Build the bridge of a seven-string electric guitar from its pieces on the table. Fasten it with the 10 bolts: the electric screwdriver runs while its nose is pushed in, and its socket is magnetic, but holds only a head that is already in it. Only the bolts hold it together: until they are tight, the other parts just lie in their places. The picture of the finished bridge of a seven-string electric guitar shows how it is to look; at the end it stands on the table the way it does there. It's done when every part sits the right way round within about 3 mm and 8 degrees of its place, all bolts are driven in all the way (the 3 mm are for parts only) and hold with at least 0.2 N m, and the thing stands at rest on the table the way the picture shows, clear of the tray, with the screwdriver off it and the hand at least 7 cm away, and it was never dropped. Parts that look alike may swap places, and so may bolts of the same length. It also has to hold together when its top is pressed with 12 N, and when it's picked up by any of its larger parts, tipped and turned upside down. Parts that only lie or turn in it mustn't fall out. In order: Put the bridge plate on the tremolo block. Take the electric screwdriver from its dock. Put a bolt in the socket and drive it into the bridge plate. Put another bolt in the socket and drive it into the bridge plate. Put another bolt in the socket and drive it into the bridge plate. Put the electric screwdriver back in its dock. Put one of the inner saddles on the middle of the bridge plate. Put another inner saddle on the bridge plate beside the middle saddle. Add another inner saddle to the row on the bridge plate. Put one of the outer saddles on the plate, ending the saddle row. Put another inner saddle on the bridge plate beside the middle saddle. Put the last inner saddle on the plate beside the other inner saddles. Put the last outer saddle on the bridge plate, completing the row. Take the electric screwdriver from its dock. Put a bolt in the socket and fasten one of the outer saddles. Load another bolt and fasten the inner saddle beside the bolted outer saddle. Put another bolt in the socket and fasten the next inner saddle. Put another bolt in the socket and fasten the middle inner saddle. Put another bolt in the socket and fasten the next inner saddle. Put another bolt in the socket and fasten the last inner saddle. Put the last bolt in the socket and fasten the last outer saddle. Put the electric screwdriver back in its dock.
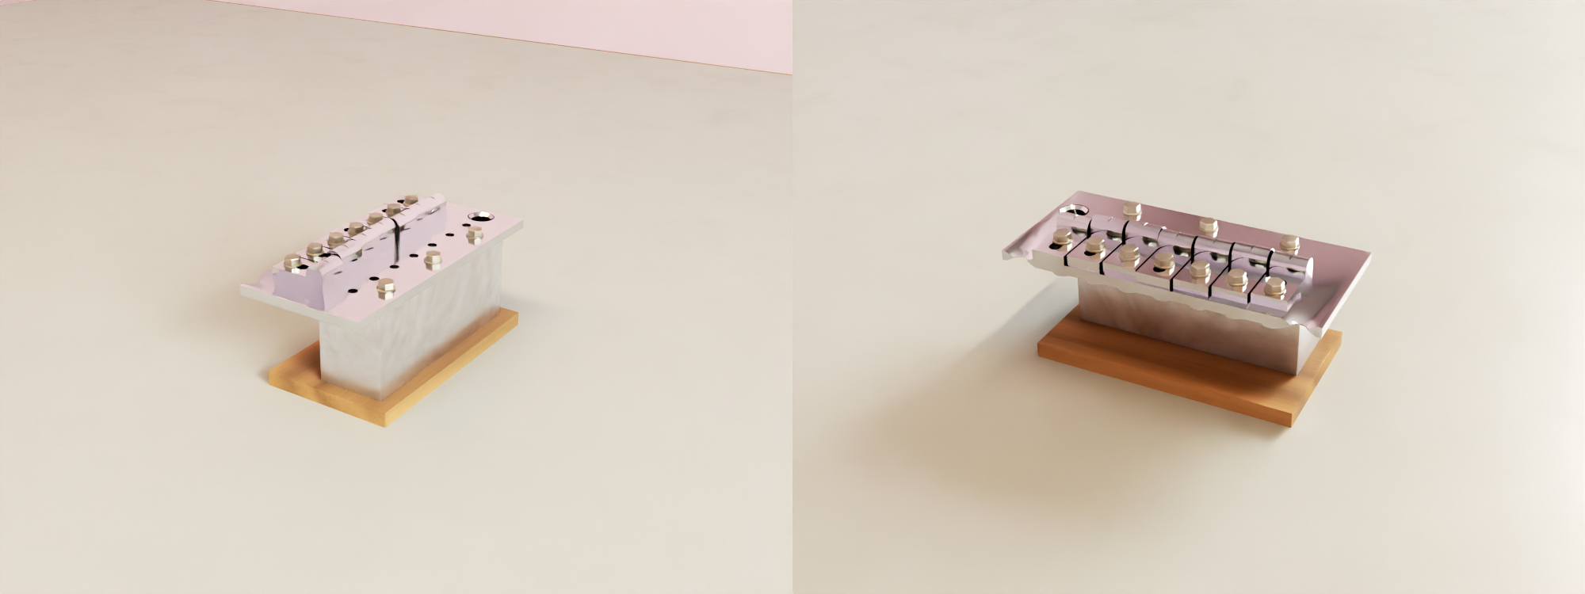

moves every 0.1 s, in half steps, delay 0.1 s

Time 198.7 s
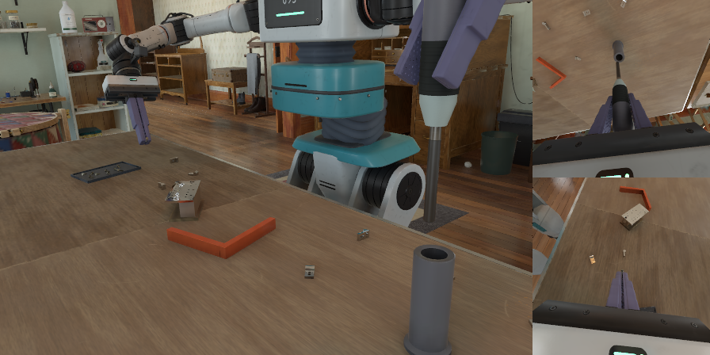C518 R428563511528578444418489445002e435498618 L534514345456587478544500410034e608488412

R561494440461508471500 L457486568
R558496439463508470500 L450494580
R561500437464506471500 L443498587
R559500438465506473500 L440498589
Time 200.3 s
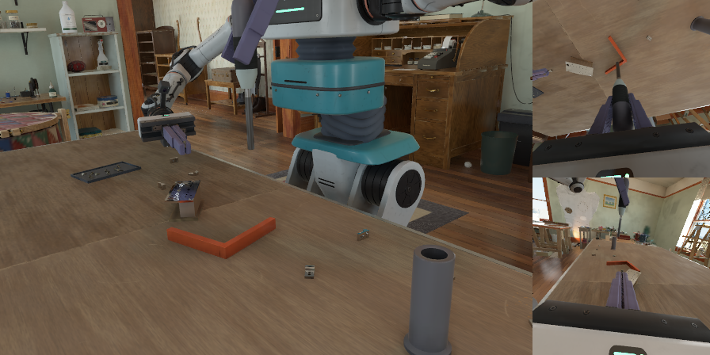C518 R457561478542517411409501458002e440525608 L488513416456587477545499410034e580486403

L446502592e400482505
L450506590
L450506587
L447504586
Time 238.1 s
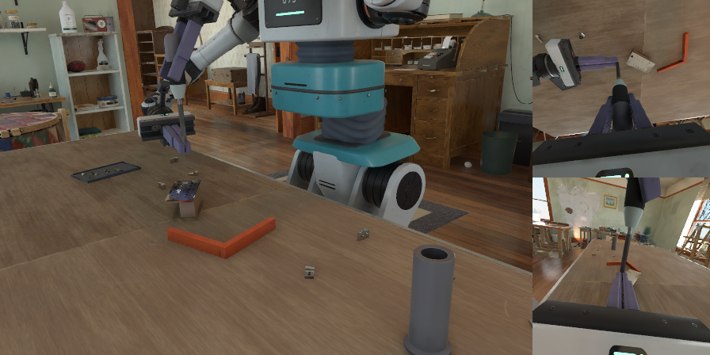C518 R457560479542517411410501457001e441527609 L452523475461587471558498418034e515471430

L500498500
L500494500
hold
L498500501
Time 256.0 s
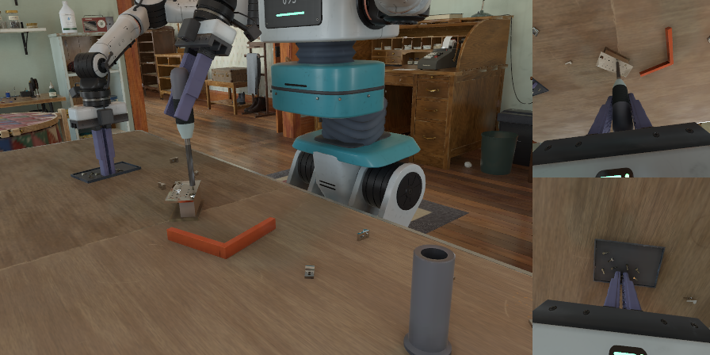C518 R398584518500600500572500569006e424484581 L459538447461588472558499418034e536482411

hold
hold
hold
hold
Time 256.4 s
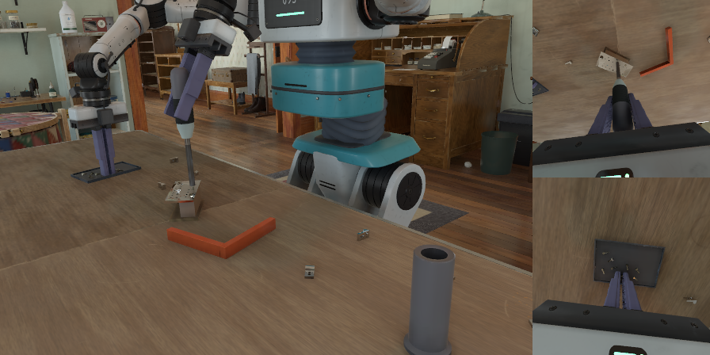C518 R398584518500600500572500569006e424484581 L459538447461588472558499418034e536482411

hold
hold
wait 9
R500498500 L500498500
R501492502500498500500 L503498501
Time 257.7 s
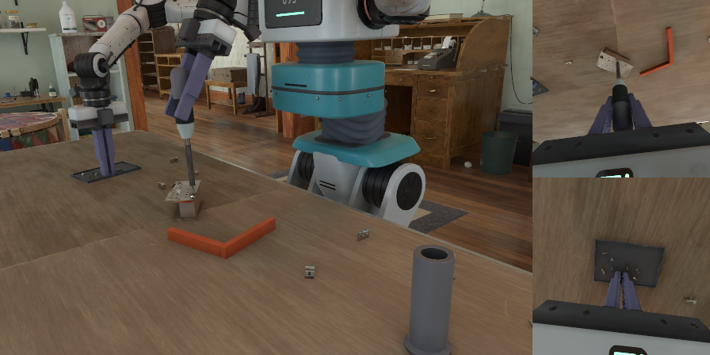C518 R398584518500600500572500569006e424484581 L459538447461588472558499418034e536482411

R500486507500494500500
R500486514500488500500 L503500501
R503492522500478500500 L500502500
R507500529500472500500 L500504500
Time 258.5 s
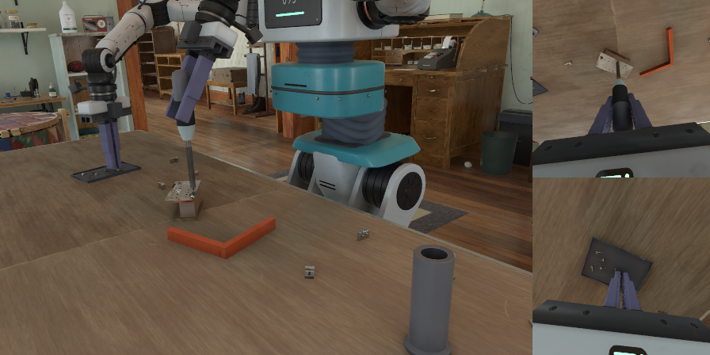C518 R400582528500600500545500589006e425483592 L459539447460587472558499418034e537483411

R503500529500472500500 L501510502
R502504525500476500500 L502514503
R503510515500484500500 L504516502
R503514508500492500500 L503516501
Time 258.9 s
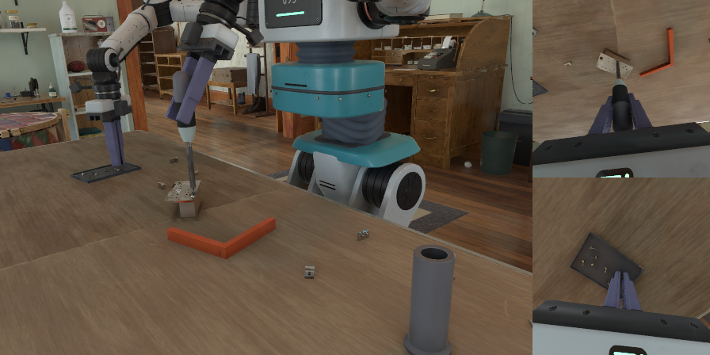C518 R401582533500600500528501596006e426483597 L459540448460587471558499418034e536484411

R501512504
R500508500500500500514 L501514502
R499504498500500500504
hold
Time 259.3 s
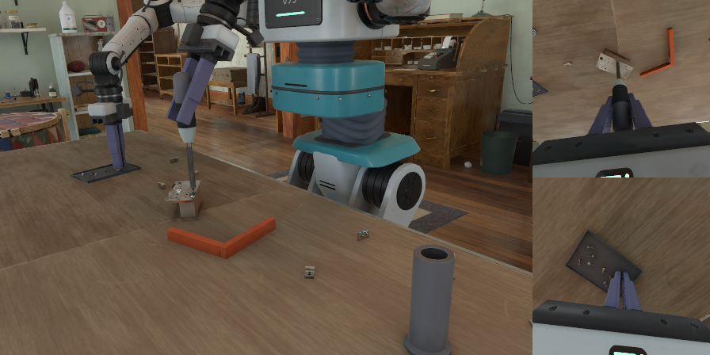C518 R401584533500600500527501596006e426484597 L459540448460587471558499418034e536484411

hold
hold
hold
hold
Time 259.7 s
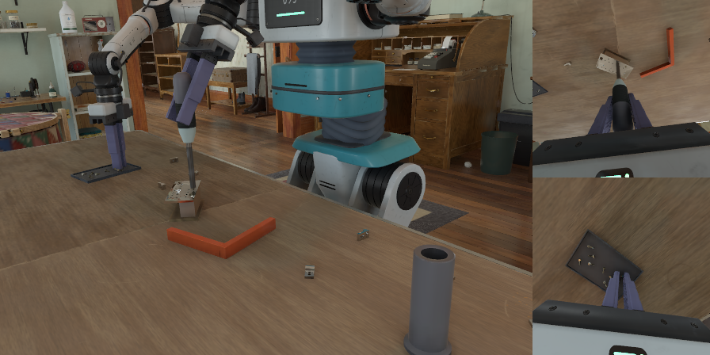C518 R401584533500600500527501596010e426484597 L459540448460587471558499418034e536484411

hold
L503514501
hold
L504514502
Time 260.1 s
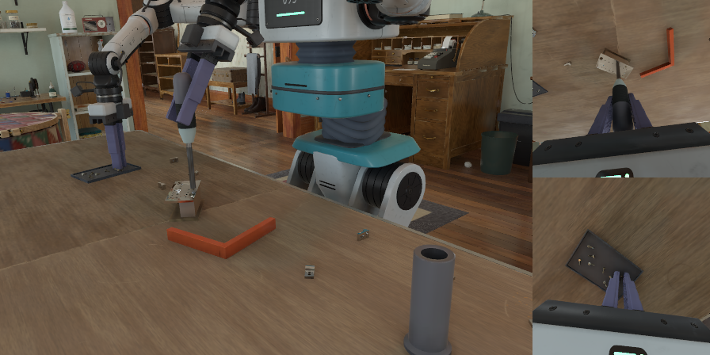C518 R401584533500600500527501596010e426484597 L459540448460587471558499418034e537484411

hold
L501514502
hold
L501514502
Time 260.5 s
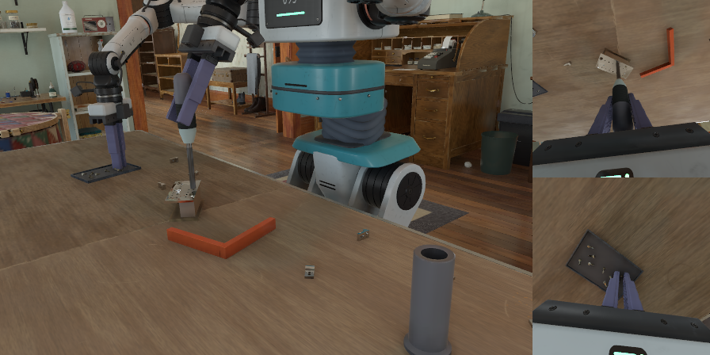C518 R401584533500600500527501596010e426484597 L459540448460587471558499418034e536484411

R502502499 L501516502
R505500497
R509500496
R512500497
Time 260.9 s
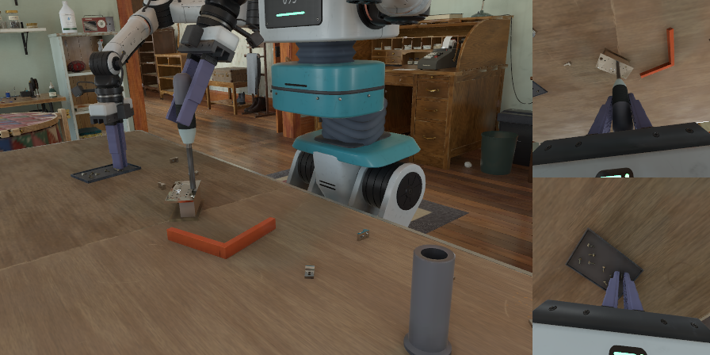C518 R402584533500600500527501596010e426484597 L459540448460587471558499418034e536484411

R511502498
R508502497 L503516501
hold
L501516502
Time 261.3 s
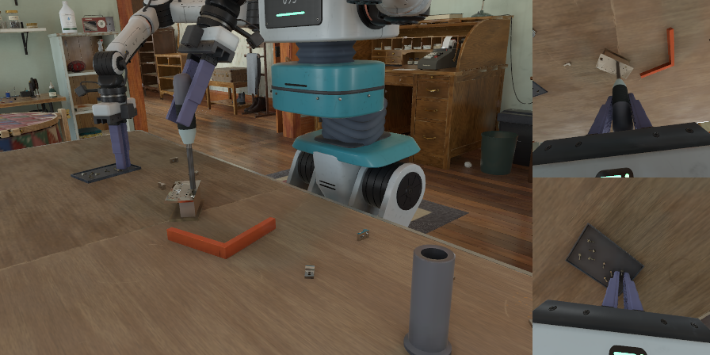C518 R404584532499600499527501596010e426484597 L459541448460587471558499418034e536484411

R499504498500500500490 L501516502
hold
hold
L503516501
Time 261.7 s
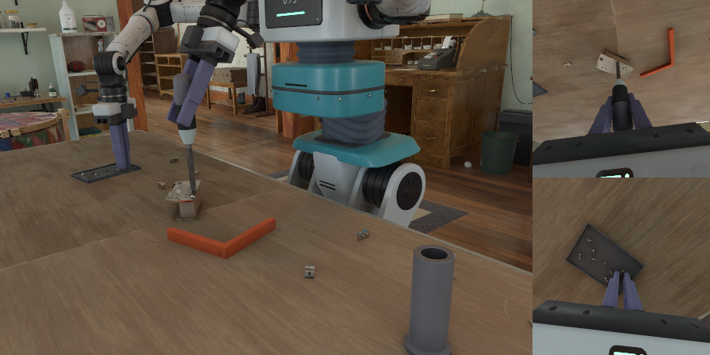C518 R404584532499600500527501596010e426484597 L459541448460587471558499418034e536484411

hold
hold
L501516502
hold
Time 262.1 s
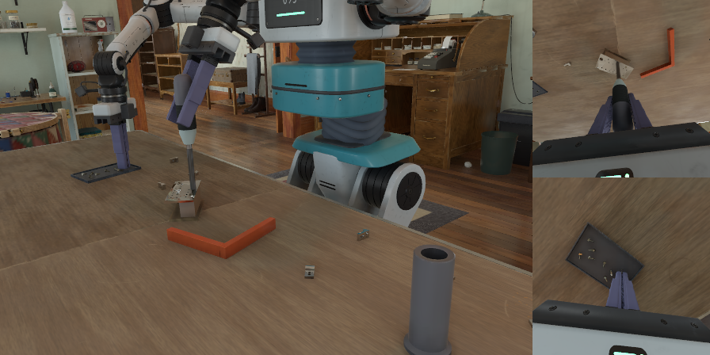C518 R404584532500600500527500596002e426484597 L459541448460587471558499418034e536484411

hold
L503516501
hold
hold
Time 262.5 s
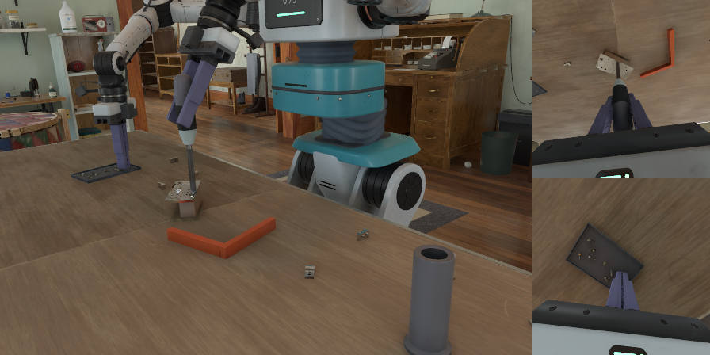C518 R404584532500600500527501596002e426484597 L459541448460587471558499419034e536485411

hold
hold
hold
hold
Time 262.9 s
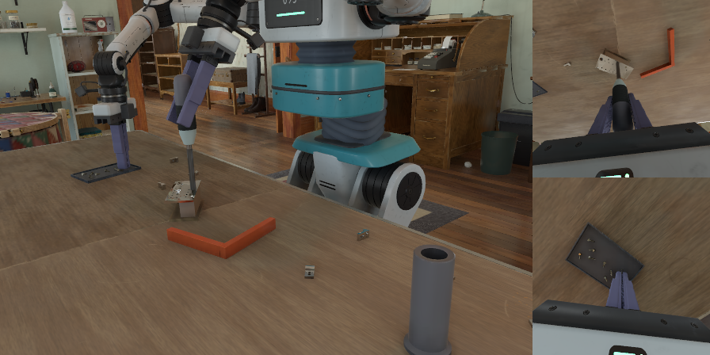C518 R404584532500600500527501596002e426484597 L459541448460587471558499418034e536485411

hold
hold
hold
hold
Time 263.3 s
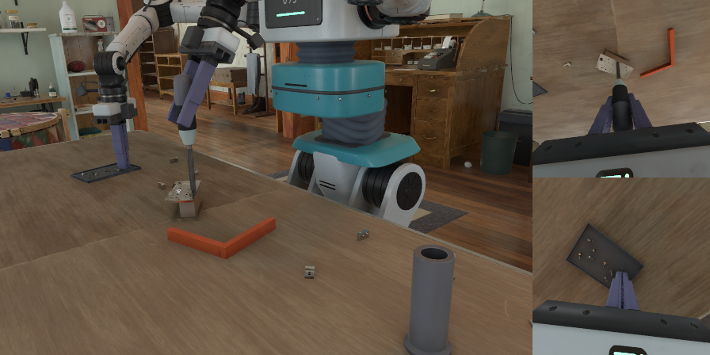C518 R404584532500600500527501596002e426484597 L459541448460587471558499418034e536485411

hold
hold
hold
hold
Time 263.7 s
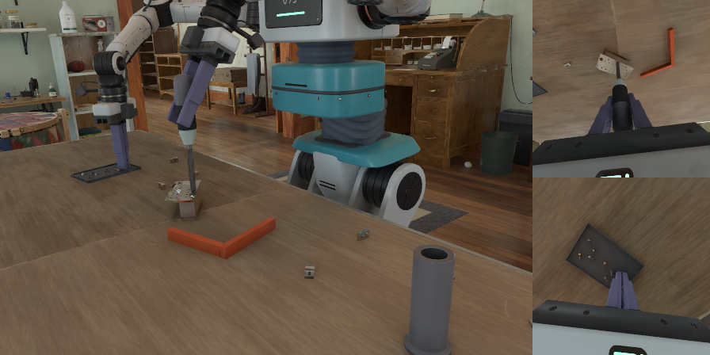C518 R404584532500600500527501596002e426484597 L459541448460587471558499418034e536485411

hold
R500502500
R500498500499498498500 L503514501
R502492499499496498500 L503510501
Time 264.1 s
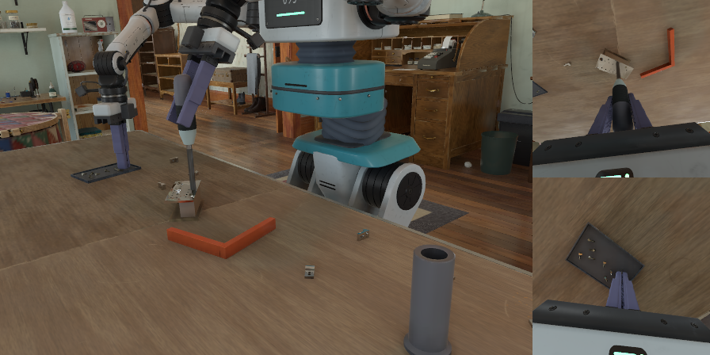C518 R404584532500600499526501596002e426484597 L459541448460587471558499418034e537485411

R503478493493488497500 L500504500
R507466486487476495500 L498496501
R515456475480462492500 L497490499
R519448468473450489500 L497484499
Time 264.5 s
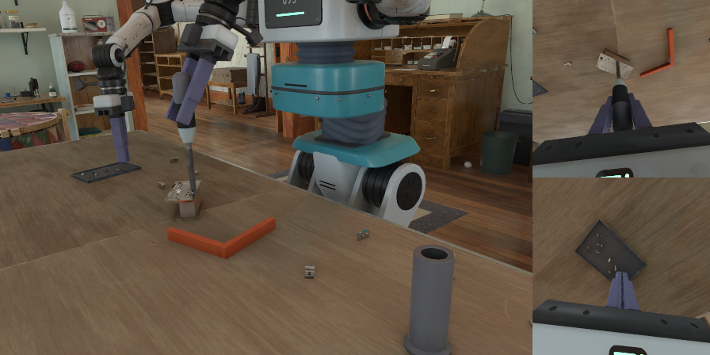C518 R406577529505599490509509599002e428483602 L459540448461587471558499418034e536484411

R525444459463438489500 L497472499
R532450452456430491500e509508528 L495464503e496476505
R540462444449426496500 L488466511
R544470436445426501500 L482464520
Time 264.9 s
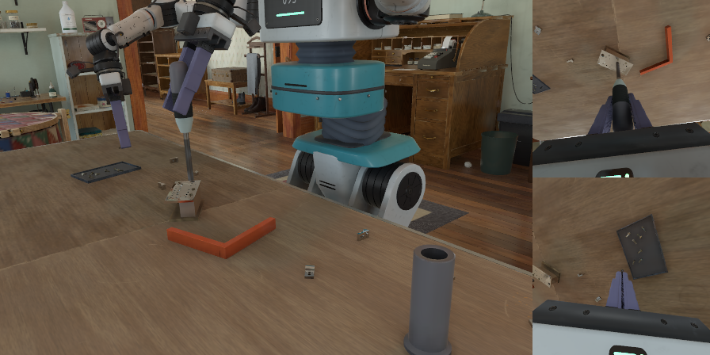C518 R412567521519593469468535588002e430484607 L458534448461587472558499418034e536481411

R546480433441430506500 L475458531
R546486433437434511500 L470454545
R547492430432438517500 L462452555
R548494429430442521500 L457454561
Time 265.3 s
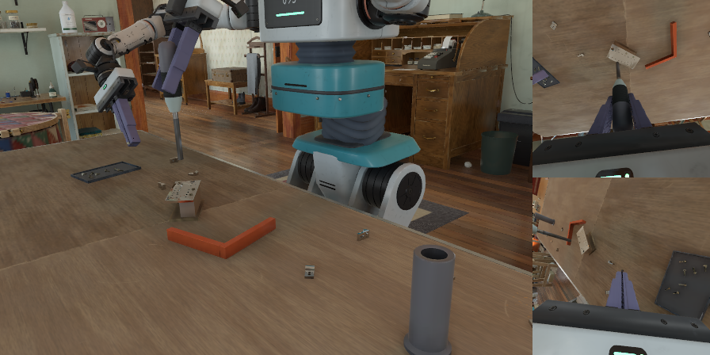C518 R424562505539572443427562529002e430494608 L451524457461588472558499418034e525475419

R548496429428448525500 L456462556e450470551
R548496429424454527500 L459472547
R548498429424460530500 L468482534499500503500
R549500430426466533500 L480492523
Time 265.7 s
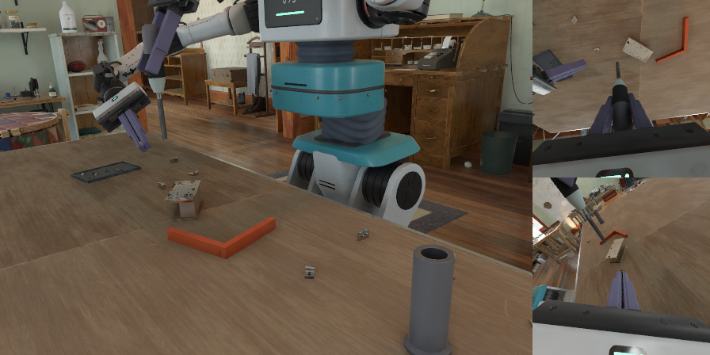C518 R433562491550548427417549475002e430504605 L443518467461588471558499418034e517470428

R546496435432474532500 L490498514
R540494441443480526500 L497502507
R534492453457486519500e510546464 L499502503
R527492465470492513500
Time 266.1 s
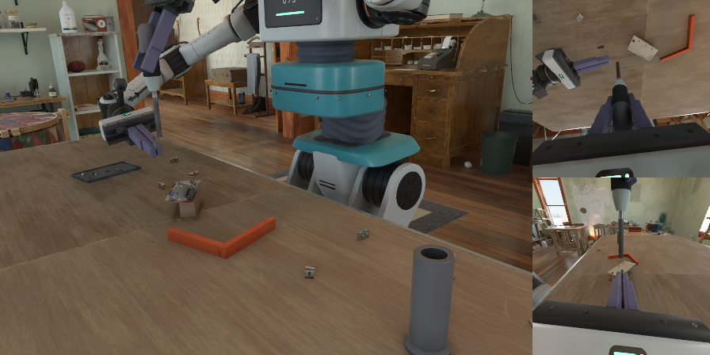C518 R443561477557521420418509444002e433523595 L441518470460587471558499418034e514470431

R518496476481496508500
R509498489
R504500495498500501500
R502500499
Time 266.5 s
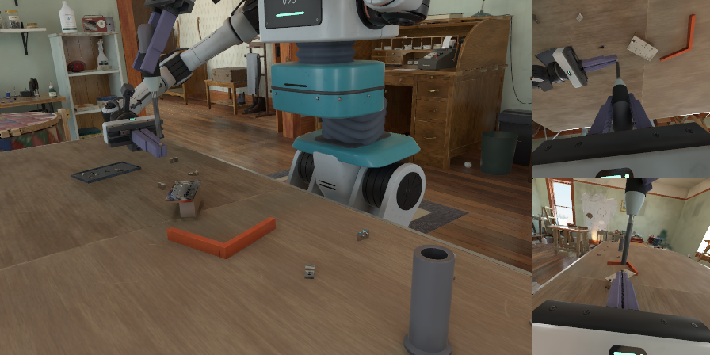C518 R445560473558516420419501442002e434526592 L441518470460587471558499418034e514470431

hold
hold
L500498500
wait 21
L501500502
L501502502
L501506502
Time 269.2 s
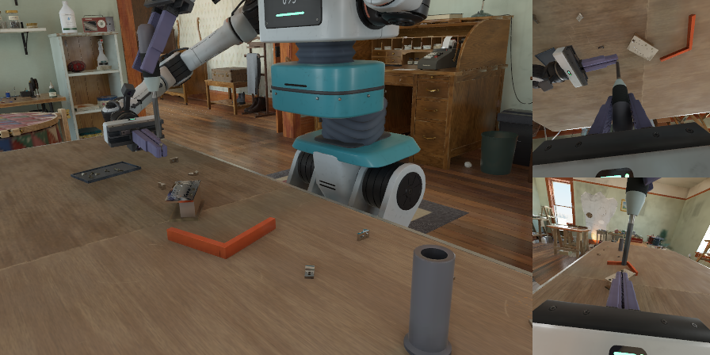C518 R445560473558516420419501442002e434526593 L441518470460587471558499418034e514470431

L503510501
L502510499
L502508499
L500506500
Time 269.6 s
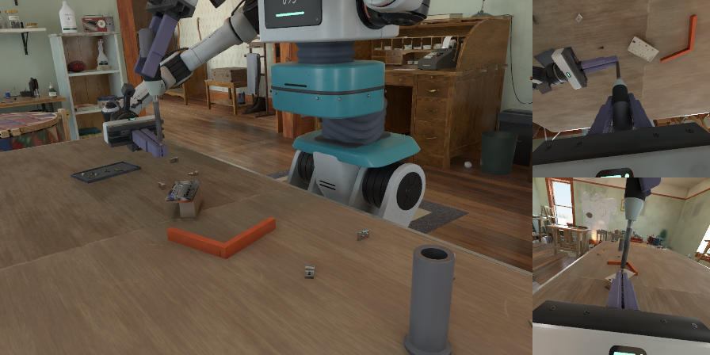C518 R445560473558516420419501442002e434526593 L441520470460587471558499418034e514471431

L501506502
L501504502
L501504502
L501506502
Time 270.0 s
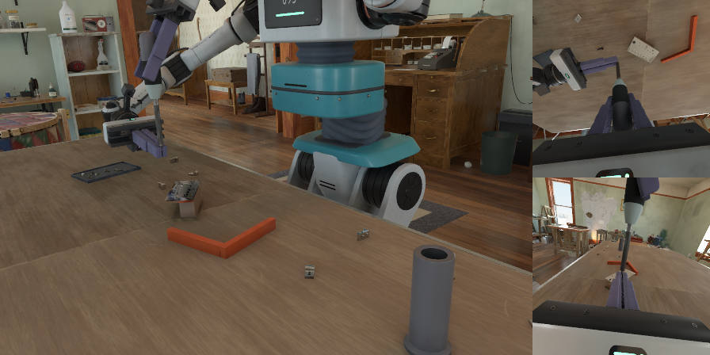C518 R445560473558516420419501442002e434526593 L441522470460587471558499418034e514472431

R500498500
L501504502
L503504501
hold
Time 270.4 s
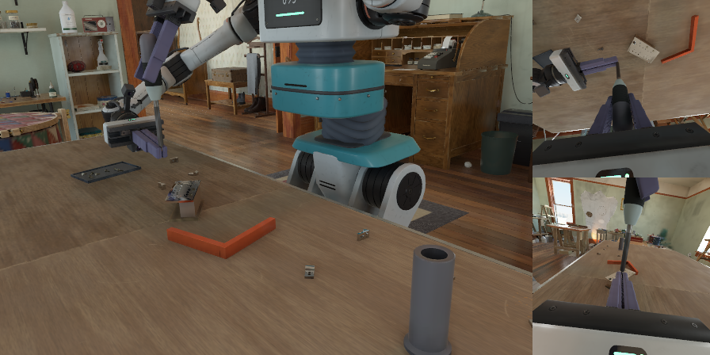C518 R445561473558517420419501442002e434526593 L441523470460587471558499418034e514473430

hold
L500504500
hold
L500502500
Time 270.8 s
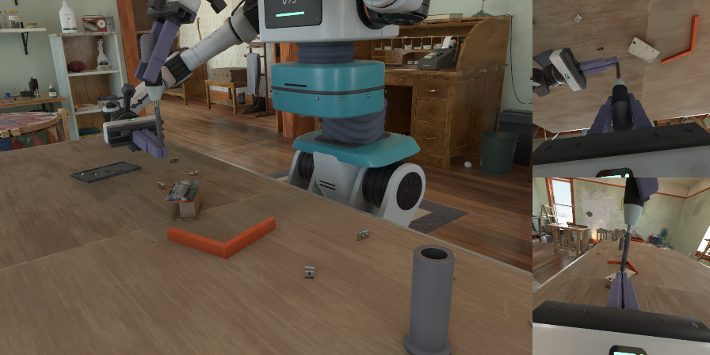C518 R445561473558517420419501442002e434526593 L441523470460587471558499418034e514473430

L500498500
L498496501
hold
hold
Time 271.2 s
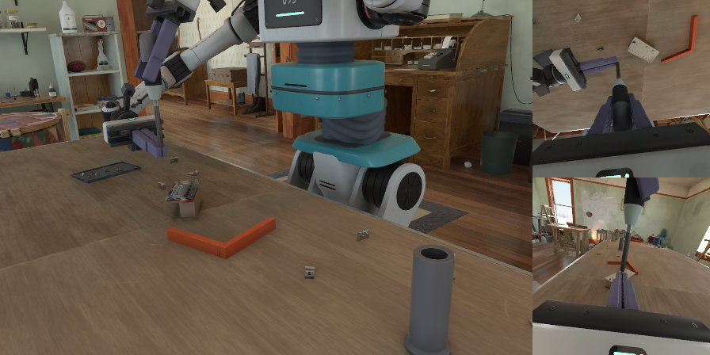C518 R445560473558516420419501442002e434526593 L441522470460587471558499418034e514473430

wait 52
R500500500500500500514
R500500500500500500511
hold
hold
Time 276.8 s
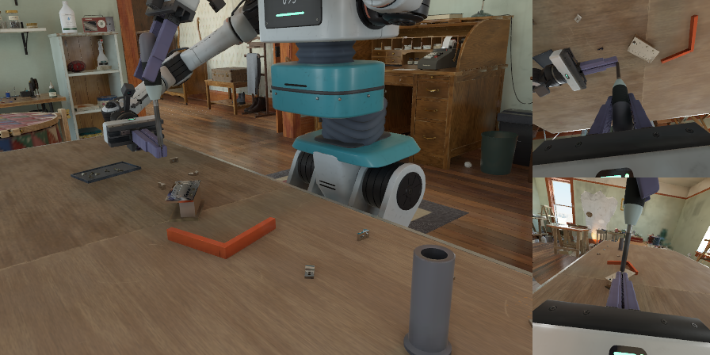C518 R445560473558517420419501442002e434526593 L441522470460587471558499418034e514473431

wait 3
R500500500
hold
R498500504
R494498509 L503496501
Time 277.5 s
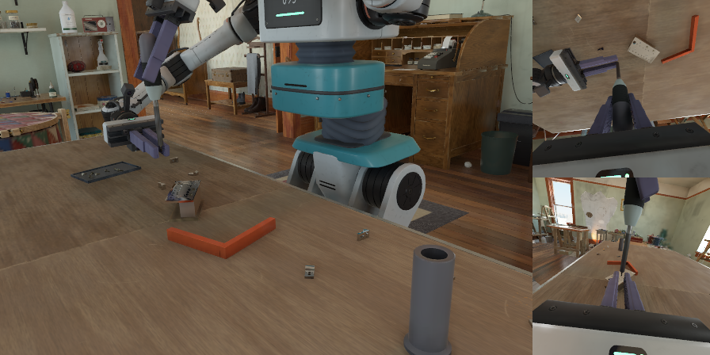C518 R445560473558516420419501442013e434526593 L441522470460587471558499418034e514473430

R488498515503500501500 L503492501
R486498519506500501500 L502488499
R484496526511502502500 L506490494501500497500
R481496530519504504500 L511496488499500496500
